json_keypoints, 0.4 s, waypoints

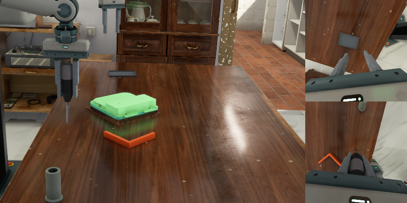R 366 -687 220, 0 1 -100, -100 3 0, 35. L 462 316 235, 0 -1 -100, -88 -47 1, 60. Base. Camera 544 -1973 654, 6 94 -33, 100 -5 4
{"right": {"points": [366.1, -688.7, 340.2, 393.1, -688.1, 220.1, 338.2, -686.3, 220.3]}, "left": {"points": [462.3, 317.3, 354.6, 426.9, 297.4, 234.8, 497.2, 335.4, 234.4]}, "base": [0.0, 0.0, 0.000]}

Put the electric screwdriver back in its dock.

{"right": {"points": [366.5, -685.3, 343.5, 388.7, -684.8, 223.4, 343.7, -683.4, 223.6]}, "left": {"points": [462.3, 320.3, 353.8, 427.0, 300.2, 234.0, 497.3, 338.2, 233.6]}, "base": [-1.0, -11.3, 0.000]}
